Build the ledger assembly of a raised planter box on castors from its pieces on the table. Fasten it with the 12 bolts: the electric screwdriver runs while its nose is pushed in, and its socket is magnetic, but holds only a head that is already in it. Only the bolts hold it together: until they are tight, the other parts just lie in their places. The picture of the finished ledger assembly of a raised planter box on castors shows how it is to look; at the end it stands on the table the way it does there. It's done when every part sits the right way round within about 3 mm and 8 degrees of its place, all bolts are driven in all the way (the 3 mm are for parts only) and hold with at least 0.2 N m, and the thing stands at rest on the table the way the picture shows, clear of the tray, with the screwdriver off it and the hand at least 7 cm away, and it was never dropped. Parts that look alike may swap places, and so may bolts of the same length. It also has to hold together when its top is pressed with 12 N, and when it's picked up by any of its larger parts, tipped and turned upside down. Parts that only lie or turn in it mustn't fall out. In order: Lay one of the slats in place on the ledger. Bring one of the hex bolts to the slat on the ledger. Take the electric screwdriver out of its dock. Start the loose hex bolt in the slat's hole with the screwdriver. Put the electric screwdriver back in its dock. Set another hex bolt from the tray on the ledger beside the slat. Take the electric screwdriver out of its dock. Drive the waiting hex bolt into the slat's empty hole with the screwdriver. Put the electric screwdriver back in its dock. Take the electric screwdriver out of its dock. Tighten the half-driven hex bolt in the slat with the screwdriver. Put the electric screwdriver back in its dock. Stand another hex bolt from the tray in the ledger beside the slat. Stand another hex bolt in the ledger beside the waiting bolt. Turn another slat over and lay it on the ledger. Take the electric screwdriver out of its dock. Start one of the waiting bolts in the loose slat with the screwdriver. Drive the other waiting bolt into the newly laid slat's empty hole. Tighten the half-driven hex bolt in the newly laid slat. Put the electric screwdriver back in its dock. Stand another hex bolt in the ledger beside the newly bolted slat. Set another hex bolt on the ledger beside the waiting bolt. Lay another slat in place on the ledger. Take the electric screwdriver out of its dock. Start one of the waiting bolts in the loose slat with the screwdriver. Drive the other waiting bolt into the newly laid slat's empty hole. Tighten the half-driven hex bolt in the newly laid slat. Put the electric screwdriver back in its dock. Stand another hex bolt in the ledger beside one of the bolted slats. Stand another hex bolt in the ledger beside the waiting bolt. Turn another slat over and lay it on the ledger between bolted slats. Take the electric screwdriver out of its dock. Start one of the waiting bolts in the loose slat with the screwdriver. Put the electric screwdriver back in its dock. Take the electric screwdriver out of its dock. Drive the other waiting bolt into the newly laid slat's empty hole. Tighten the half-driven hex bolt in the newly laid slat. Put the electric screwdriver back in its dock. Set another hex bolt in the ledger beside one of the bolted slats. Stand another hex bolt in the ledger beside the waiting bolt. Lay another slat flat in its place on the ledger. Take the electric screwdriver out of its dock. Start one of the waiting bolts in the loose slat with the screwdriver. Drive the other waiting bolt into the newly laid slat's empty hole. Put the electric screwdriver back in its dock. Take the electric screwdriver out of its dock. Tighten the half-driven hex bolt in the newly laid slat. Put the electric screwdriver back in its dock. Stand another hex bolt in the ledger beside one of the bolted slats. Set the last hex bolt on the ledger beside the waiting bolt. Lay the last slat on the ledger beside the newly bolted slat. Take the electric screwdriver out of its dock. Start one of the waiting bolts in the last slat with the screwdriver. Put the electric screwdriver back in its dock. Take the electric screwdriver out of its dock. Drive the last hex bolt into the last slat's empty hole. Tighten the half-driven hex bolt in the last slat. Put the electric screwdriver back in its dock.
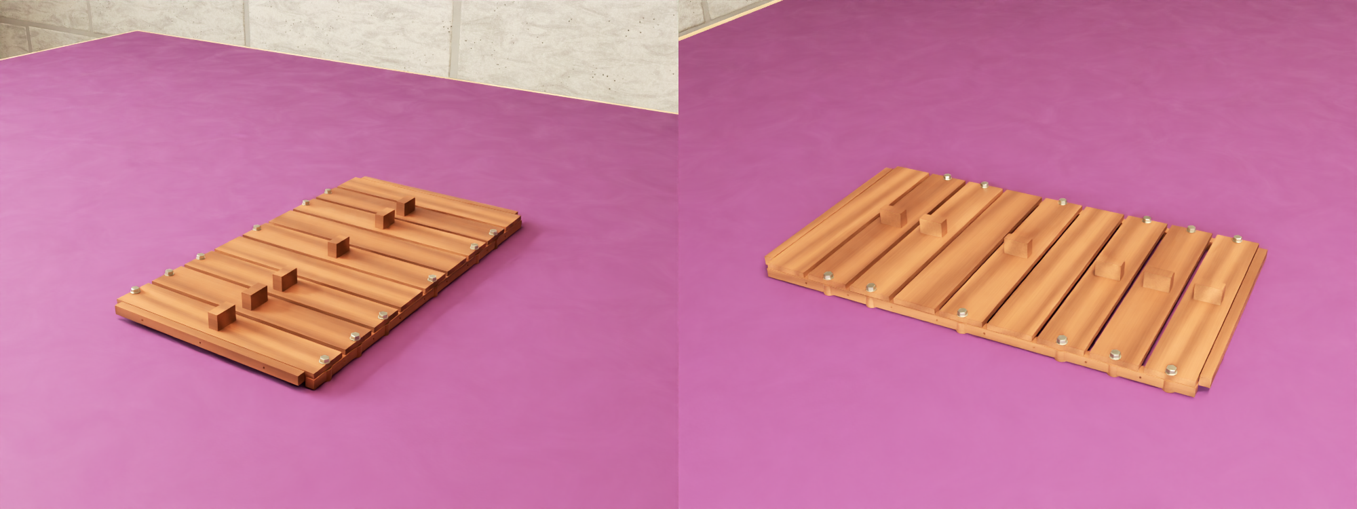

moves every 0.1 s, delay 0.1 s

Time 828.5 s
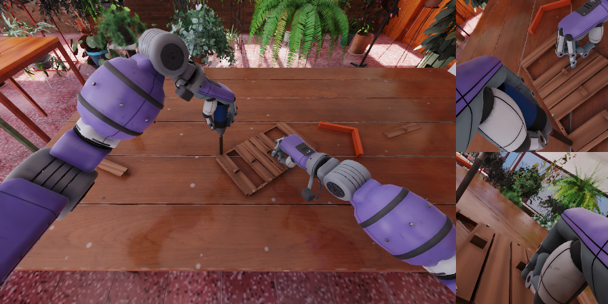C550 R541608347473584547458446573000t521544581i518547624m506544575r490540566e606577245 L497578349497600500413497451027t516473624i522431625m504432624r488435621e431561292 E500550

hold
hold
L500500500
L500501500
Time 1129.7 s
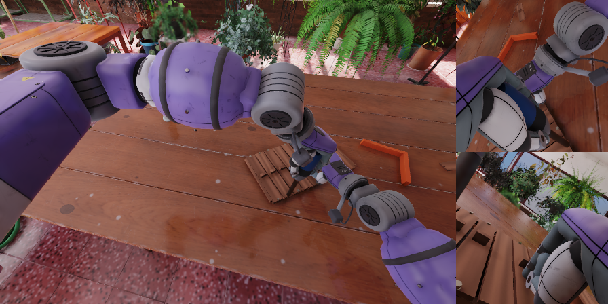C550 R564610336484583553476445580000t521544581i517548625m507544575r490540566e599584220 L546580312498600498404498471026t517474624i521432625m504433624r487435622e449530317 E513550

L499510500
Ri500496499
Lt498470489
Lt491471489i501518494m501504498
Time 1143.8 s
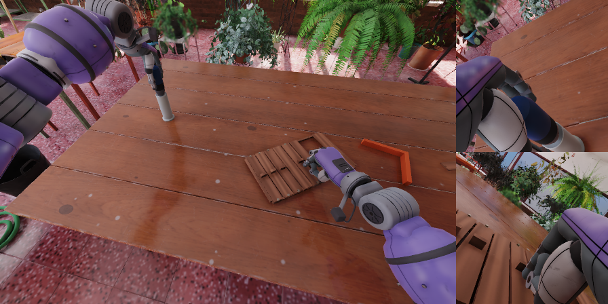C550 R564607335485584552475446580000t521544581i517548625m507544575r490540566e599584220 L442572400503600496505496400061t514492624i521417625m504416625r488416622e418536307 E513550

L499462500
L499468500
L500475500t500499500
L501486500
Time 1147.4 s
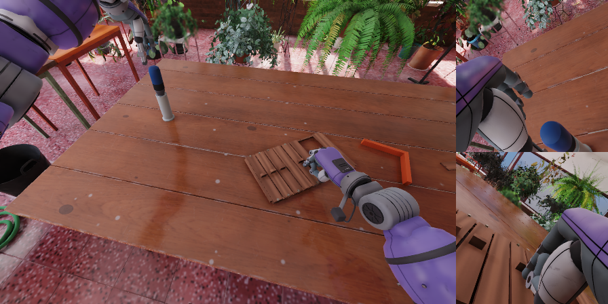C550 R564607335485584552475446580000t521544581i517548625m507544575r490540566e599584220 L442552400503600496505496400063t515501625i518404626m505441610r489437613e421527309 E513550

hold
Lm500501494
Lt501501500r500500497
Lm500500498
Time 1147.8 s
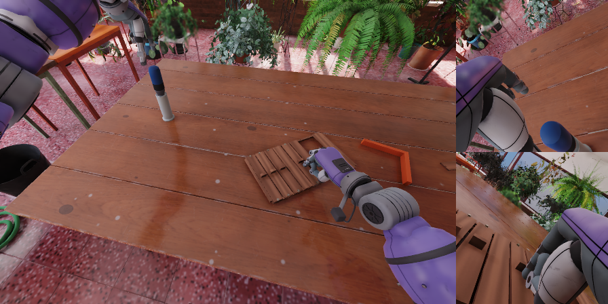C550 R564607335485584552475446580000t521544581i517548625m507544575r490540566e599584220 L442552400503600496505496400071t514512623i515395624m506456576r490460568e421527309 E513550

Lm500500499
R500497500 L502502502500501500500t500496501i500509501
R500491500 L509508507500502500500t500490501i500514501
R500483500 L517515513501503500500t500489501i500515497
R501478500 L525522519501504501500t500488500i500513489
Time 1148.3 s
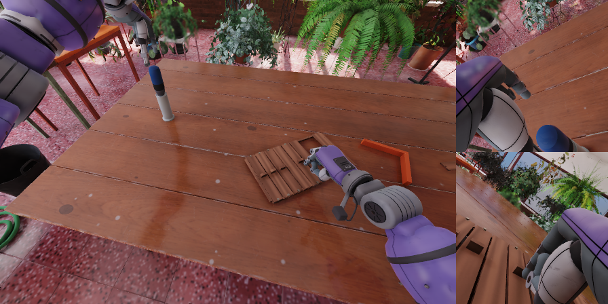C550 R564606335484584552475445580000t521544581i517548625m507544575r490540566e599584220 L443554401503600496504496400063t515508624i515404625m506456574r490460566e423527310 E513550

R500477500 L530526522501505501500t500489495i501513483
R500481500 L533529520501506501500t500488488i501511487
R500486500 L534532515501506501500t500488483i501510493
L533531507502506501500t500491487i501510499
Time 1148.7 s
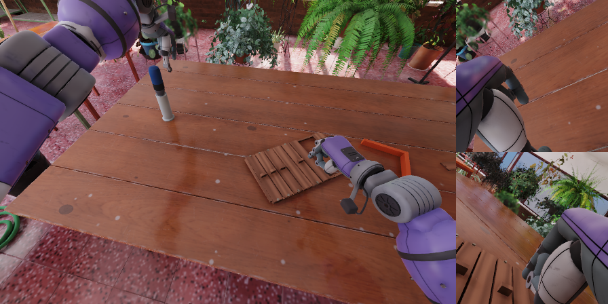C550 R564596335485584552475446580000t521544581i517548625m507544575r490540566e601582221 L457566410502600497495497400034t516489617i516424608m506456574r490460566e437528315 E513550

L533531499502506500500t501489493i501512500
R500500500 L533531489502506500500t501490498i501510500e493524496
L532530480501506500500t502489499i501505499
L529528472501506501500t501492500i501503500
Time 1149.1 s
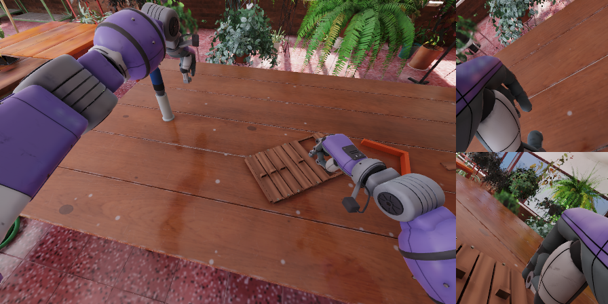C550 R564595335485584552475446580000t521544581i517548625m507544575r490540566e601582222 L469578409501600499487499401017t517478607i517436608m506457574r490460566e442535315 E513550

L526526469501505500500t500494500i500502500
L524525468501504500500t499500500i500502500
L521521471500504500500t500497497i501508496m500500498r500499498
L517517476499504500500t502489494i503514492m500500497r501500497e490510494
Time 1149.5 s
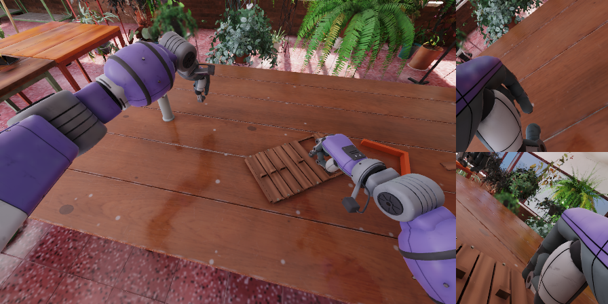C550 R564595335484584552475446580000t521544581i517548625m507544575r490540566e601582222 L481589397500600501480501402007t517470607i518439608m506457574r490460566e434546311 E513550

L510511484t502486493i503514492m500500497
L505505492500501500500t500503503i499493504m500500502r500500501
Lt499505503i498489506m500500502
Li498490505m500500502
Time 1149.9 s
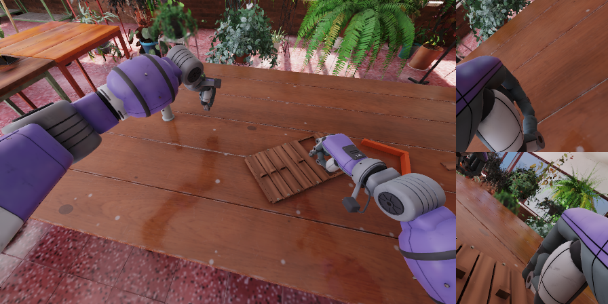C550 R564595335485584552475446580000t521544581i517548625m507544575r490540566e601582222 L486594389500600501476501403000t518464604i519445605m506457573r490460565e431549309 E513550

Lt500501501m500500501r500500501
hold
B500499499
B501496496
L500500500 B503493493
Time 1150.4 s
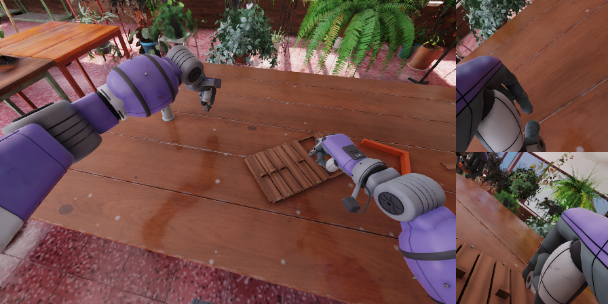C550 R564595335485584552475446580000t521544581i517548625m507544575r490540566e601581222 L486594389500600501476501403004t518467606i518439608m506457574r490460566e431549309 E513550

B504490491
B504487488
B505484485
B506482483
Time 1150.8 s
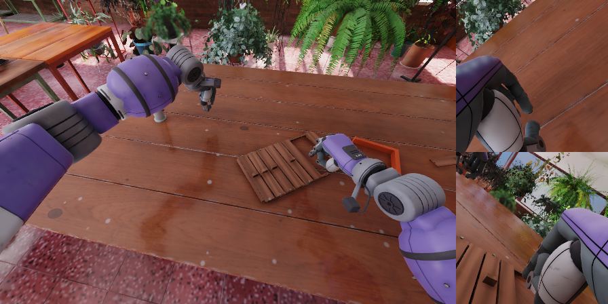C550 R564595335485584552475446580000t521544581i517548625m507544575r490540566e602582221 L486594389500600501476501403004t518467606i518439608m506457574r490460566e432549309 E513550

B507479481
B508477478
B508475476
B509473474
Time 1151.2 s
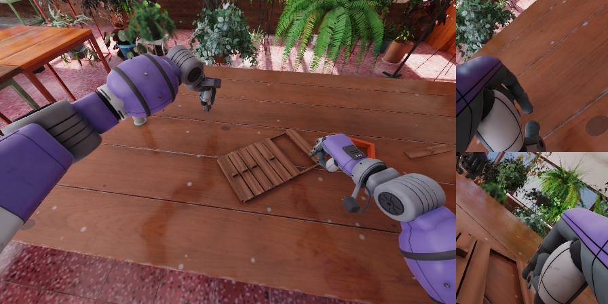C550 R564595335485584552475446580000t521544581i517548625m507544575r490540566e601582221 L486594389500600501476501403004t518467606i518439608m506457574r490460566e431549309 E513550

B510470472
B510468471
B511466468
B511465467
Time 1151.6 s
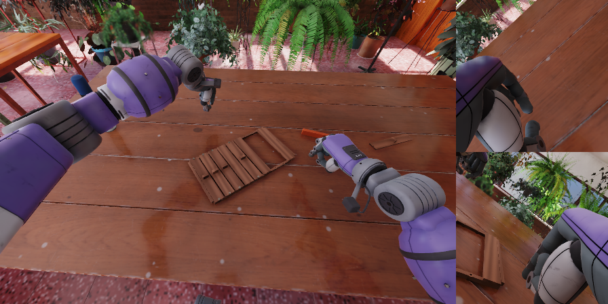C550 R564595335485584552475446580000t521544581i517548625m507544575r490540566e603581220 L486594389500600501476501403004t518467606i518439608m506457574r490460566e434549309 E513550

B511463465
B512462465
B512461463
B512460463
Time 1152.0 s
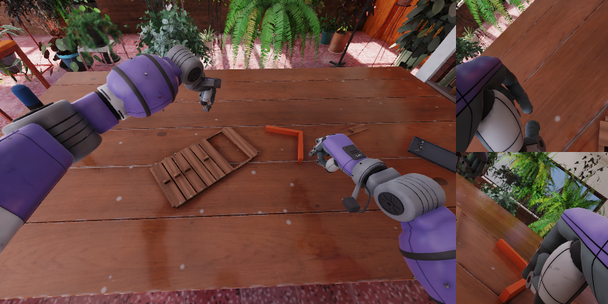C550 R564595335485584552475446580000t521544581i517548625m507544575r490540566e601582222 L486594389500600501476501403004t518467606i518439608m506457574r490460566e431549309 E513550

B512460463
B513459462
B513459461
B513460462
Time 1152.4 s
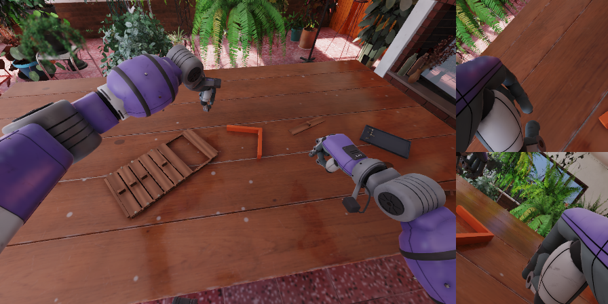C550 R564595335485584552475445580000t521544581i517548625m507544575r490540566e601582222 L486594389500600501476501403004t518467606i518439608m506457574r490460566e431549309 E513550

B513459462
B512460463
B512460463
B512462464
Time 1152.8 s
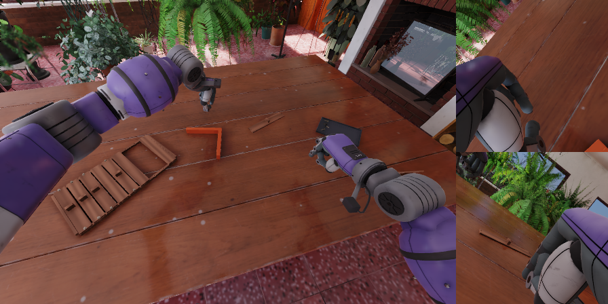C550 R564595335485584552475446580000t521544581i517548625m507544575r490540566e604581220 L486594389500600501476501403004t518467606i518439608m506457574r490460566e435549310 E513550

B512464466
B511465467
B511466468
B510468470
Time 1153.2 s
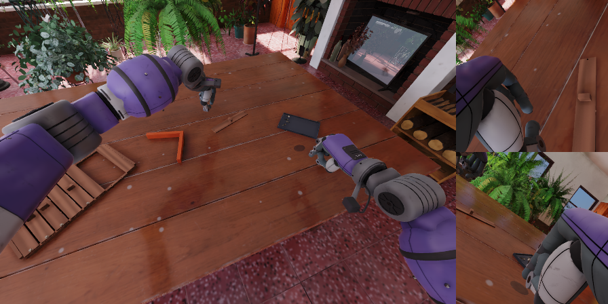C550 R564595335485584552475446580000t521544581i517548625m507544575r490540566e601581221 L486594389500600501476501403004t518467606i518439608m506457574r490460566e431549308 E513550

B510469471
B509471473
B509474475
B508477478
